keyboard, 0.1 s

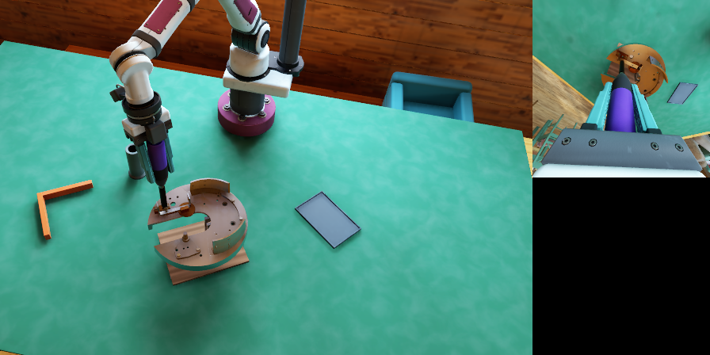R -158 787 645, 13 98 -16, 76 0 65, 35. Camera 1042, 6 77 63, 100 -7 0

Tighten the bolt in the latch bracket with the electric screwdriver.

> d1 f1 w1 x35
